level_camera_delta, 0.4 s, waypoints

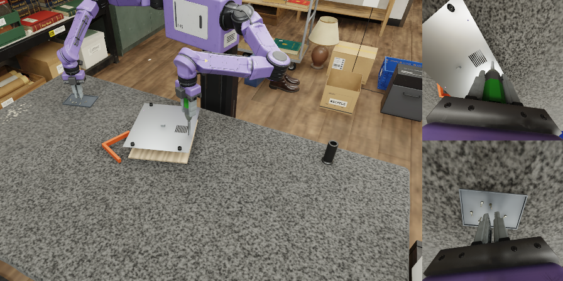R -645 880 1368, 0 100 -4, 99 1 11, 12. L -76 725 1024, -1 100 0, 68 1 -73, 33. Base. Camera 919, 1 65 76, 100 -1 0

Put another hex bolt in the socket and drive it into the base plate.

R498521504500503500500 L462473533499501500490 B500500500
